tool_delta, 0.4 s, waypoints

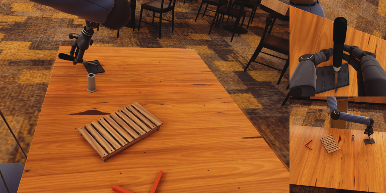R -339 646 1206, -43 90 6, -32 -22 92, 22, tips 0 -22 175, 15 22 177, -15 22 177. Base. Camera 708, 6 58 81, 100 -10 0

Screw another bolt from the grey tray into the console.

R498499500500500500485t500519492i500485495m500485495 B500500500
